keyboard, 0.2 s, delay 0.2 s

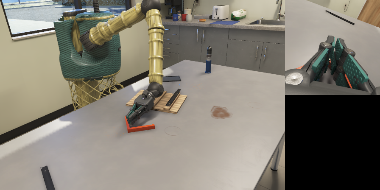R -89 551 932, -56 27 -78, -82 -1 58, 5. Base. Camera 1374, -3 42 91, 100 6 0

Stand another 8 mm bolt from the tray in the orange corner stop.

> f4 x5
